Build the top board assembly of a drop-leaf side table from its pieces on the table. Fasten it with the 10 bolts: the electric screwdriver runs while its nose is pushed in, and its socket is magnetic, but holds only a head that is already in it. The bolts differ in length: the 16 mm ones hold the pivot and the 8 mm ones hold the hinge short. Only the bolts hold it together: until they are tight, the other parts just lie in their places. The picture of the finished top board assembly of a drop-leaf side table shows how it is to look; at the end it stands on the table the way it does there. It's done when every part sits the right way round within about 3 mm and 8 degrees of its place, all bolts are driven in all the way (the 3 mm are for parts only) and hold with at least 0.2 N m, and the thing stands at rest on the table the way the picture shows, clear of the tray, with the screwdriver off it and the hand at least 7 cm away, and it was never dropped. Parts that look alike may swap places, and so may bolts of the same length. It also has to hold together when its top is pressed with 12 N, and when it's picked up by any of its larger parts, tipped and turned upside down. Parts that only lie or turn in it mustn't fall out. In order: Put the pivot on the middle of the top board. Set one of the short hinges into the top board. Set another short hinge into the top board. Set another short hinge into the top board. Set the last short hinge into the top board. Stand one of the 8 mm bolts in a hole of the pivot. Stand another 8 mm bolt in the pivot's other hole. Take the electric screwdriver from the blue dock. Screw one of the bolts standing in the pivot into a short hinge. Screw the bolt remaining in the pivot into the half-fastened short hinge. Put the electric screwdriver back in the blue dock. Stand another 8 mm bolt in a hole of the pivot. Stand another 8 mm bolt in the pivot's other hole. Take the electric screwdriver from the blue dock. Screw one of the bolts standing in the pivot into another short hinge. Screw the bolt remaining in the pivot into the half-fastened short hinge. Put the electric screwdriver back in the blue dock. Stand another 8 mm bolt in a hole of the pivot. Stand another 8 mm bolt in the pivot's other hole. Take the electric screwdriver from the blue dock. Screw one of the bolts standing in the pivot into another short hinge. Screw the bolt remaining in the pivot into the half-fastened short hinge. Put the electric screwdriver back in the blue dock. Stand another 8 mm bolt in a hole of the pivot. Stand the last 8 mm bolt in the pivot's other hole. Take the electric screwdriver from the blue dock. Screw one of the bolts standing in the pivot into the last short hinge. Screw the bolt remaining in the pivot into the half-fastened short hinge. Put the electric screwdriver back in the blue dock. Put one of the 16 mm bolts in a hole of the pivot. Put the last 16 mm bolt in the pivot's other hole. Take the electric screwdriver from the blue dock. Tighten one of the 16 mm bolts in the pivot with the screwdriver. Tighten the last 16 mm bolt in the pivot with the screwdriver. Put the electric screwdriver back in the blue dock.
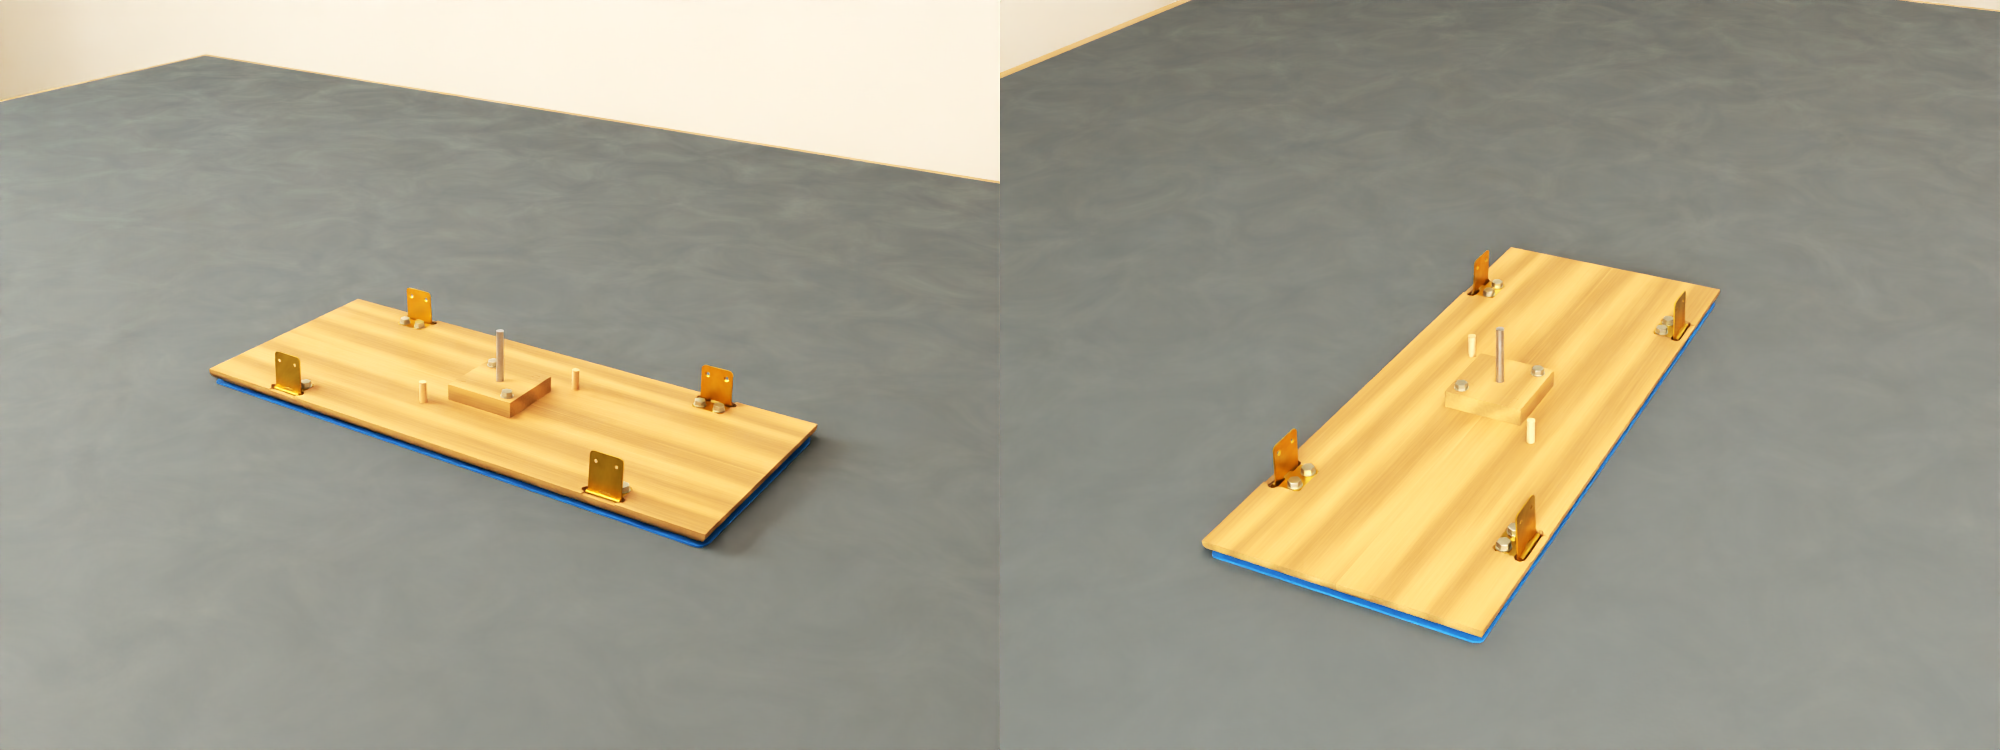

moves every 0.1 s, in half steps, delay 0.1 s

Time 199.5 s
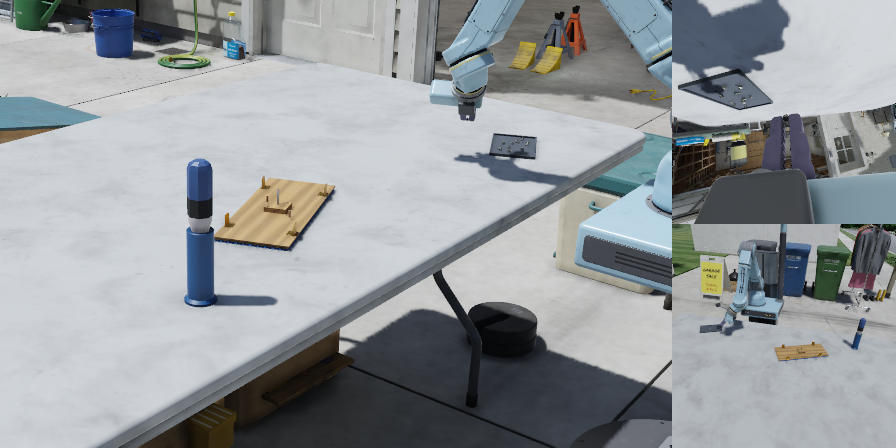C522 R573651780515577562403500524006e603544723

R436498429477518508500
R435500432477518508500
R433500434477520508500
R433498434477520511500
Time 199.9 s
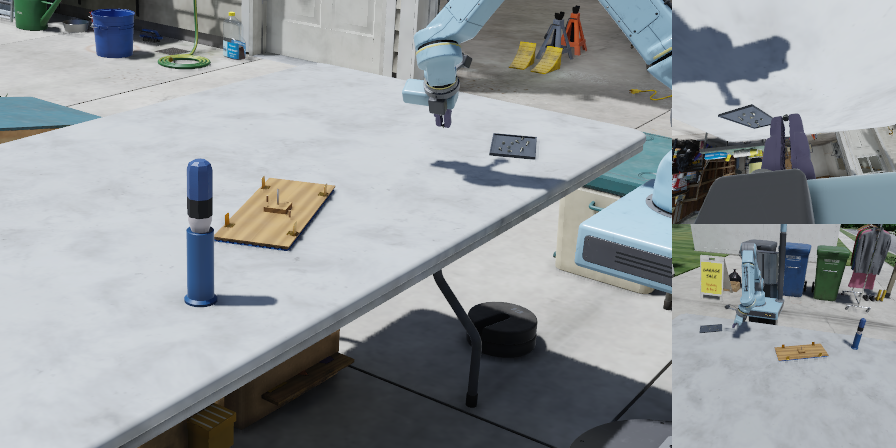C522 R559650764518587546407500538006e602545722

R433498434476520512500
R435500435478520512500
R434500433478520512500
R433496429480518514500
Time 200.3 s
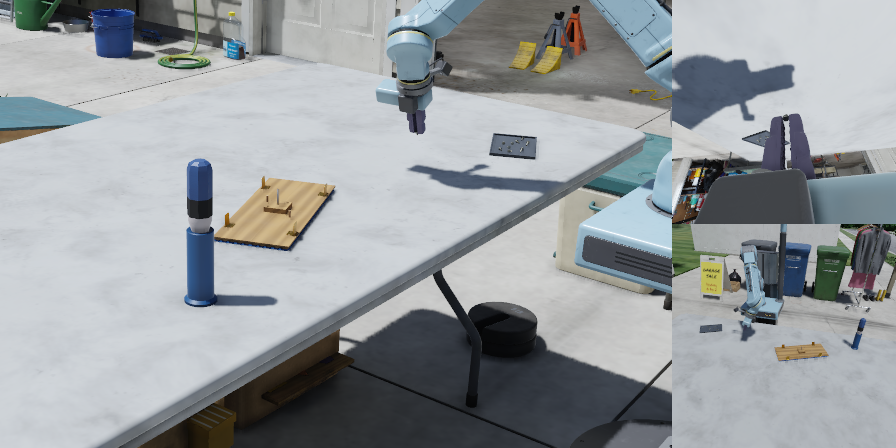C522 R544650750516595528414500551006e598549723

R433496429478518515500
R433496429480520516500e483520505
R434500433481520515500
R434504430481518518500
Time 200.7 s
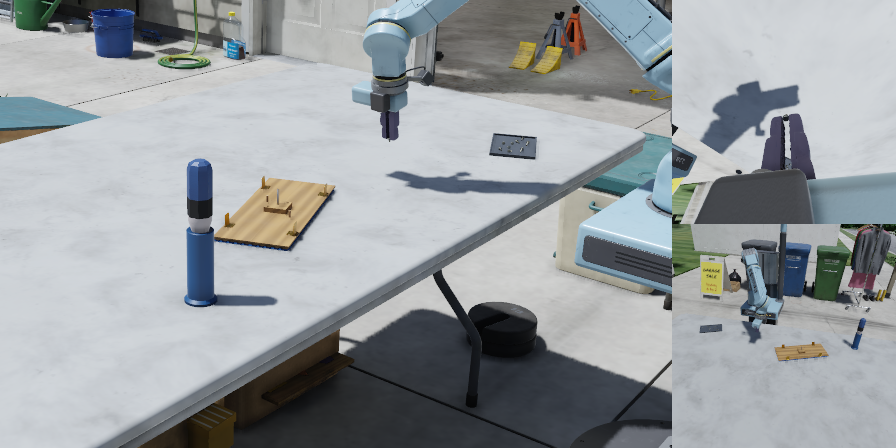C522 R530649734508599510423500563006e594553723

R434508430483518516500
R433504432483518516500
R431504433485516517500
R431500433487516518500
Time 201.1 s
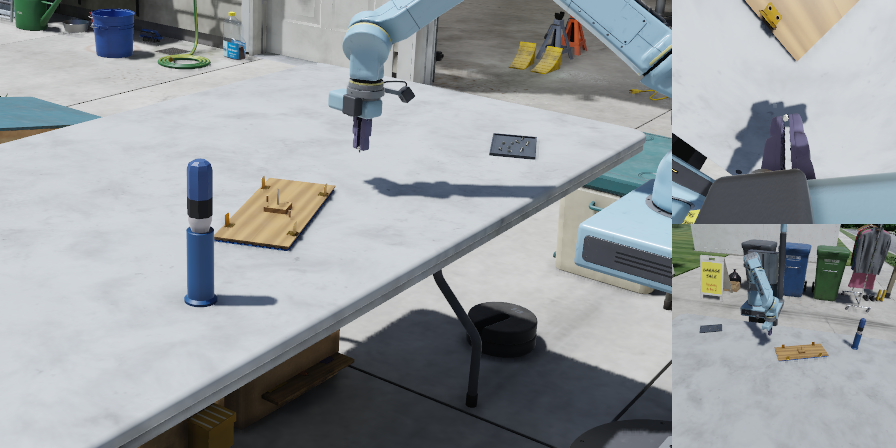C522 R515650719497600497432500573006e589558721

R430500432487516518500
R431500433488516517500
R430504434490514515500
R432506437490512515500
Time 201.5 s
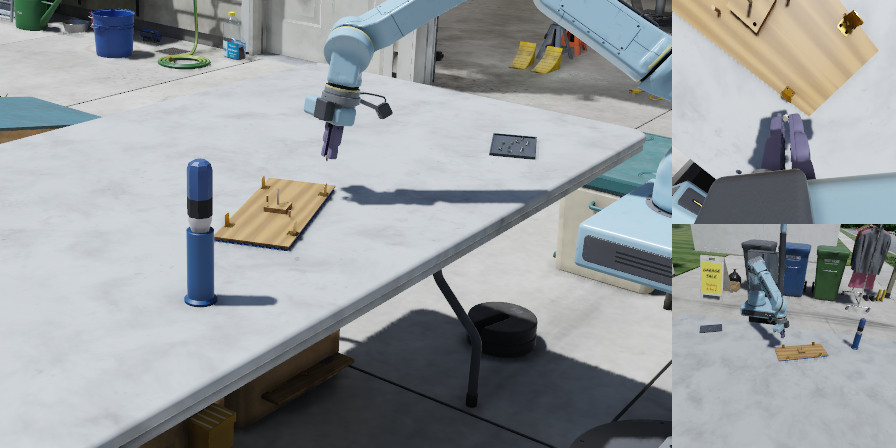C522 R500650703484598489441500581006e583563716

R439508442491512514500
R449512443494510511500
R462526454496506507500
R474542470497506506500
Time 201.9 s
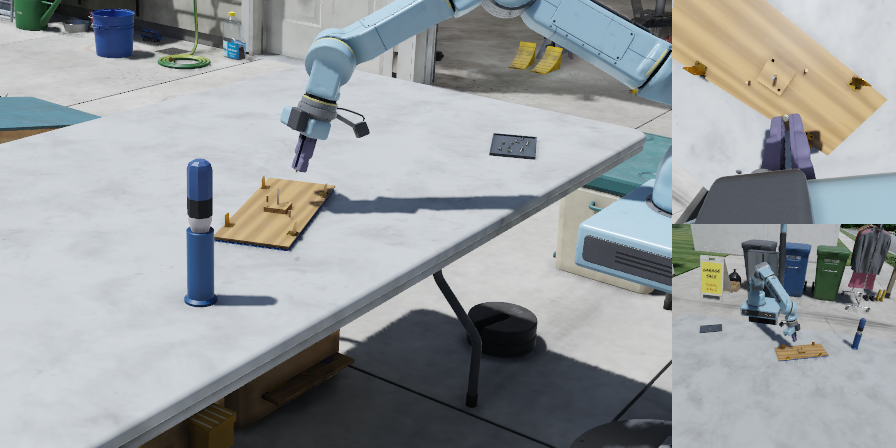C522 R488653690474595484447500585006e576571709

R486544485497504506500
R497536494
R501520499
hold
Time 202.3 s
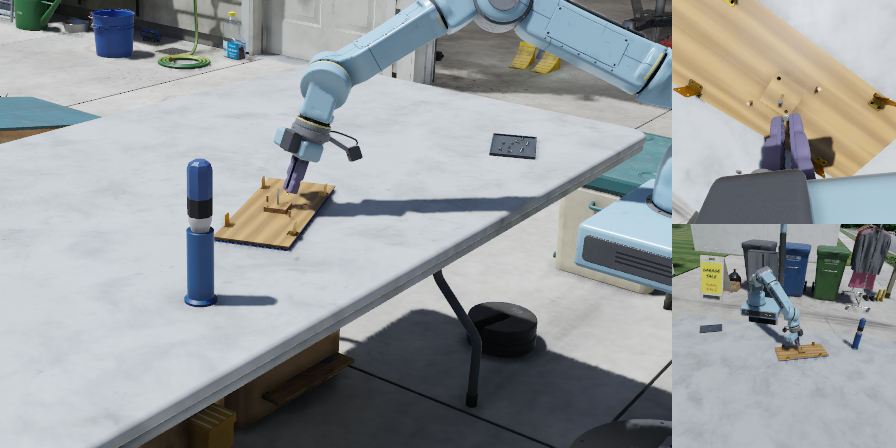C522 R486661687471594483449500586006e573577707

hold
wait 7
R500502500
hold
hold
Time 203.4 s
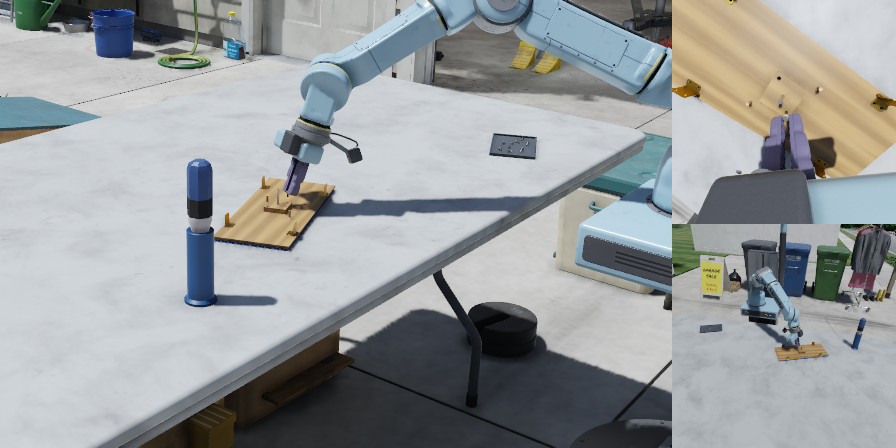C522 R486661687471594483449500586006e572577707

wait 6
R500504500
R500508500
R500508500
R500508500
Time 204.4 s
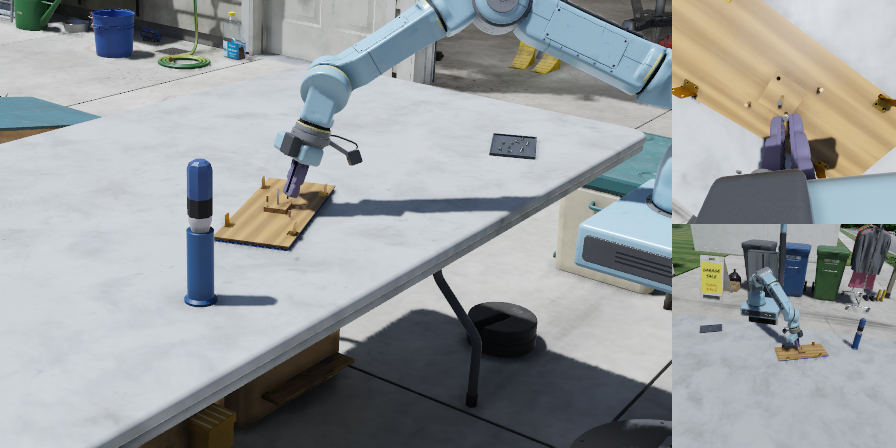C522 R486663687471594483449500586006e572578707

R500510500
R500510500
R500508500
R500508500
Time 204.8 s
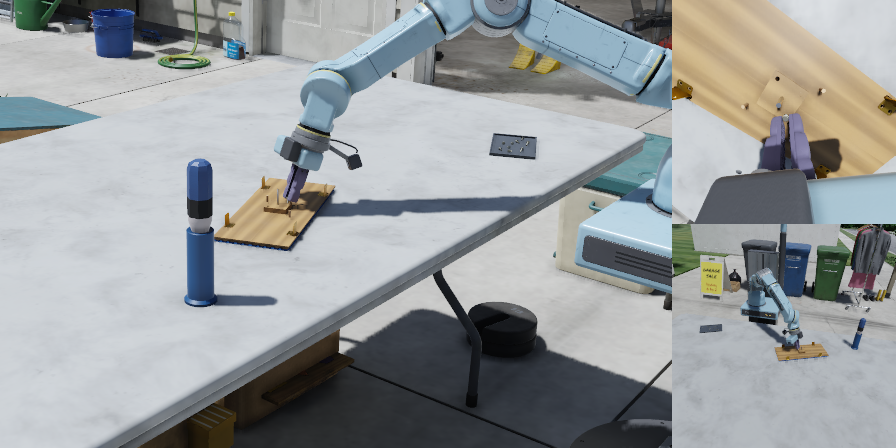C522 R486665687471594483449500586006e572579707

R501508499
R501508499
R499500501
hold
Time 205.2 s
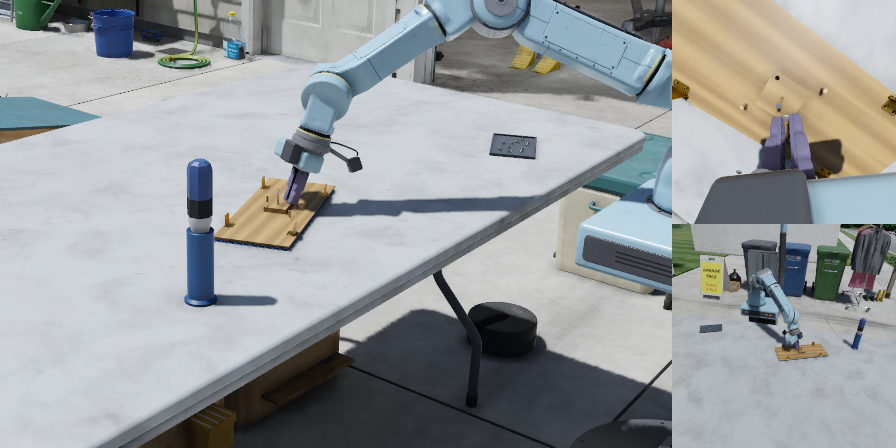C522 R486665687471594483449500586006e572579707

hold
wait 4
R500500500500500500514
R500500500500500500505
hold
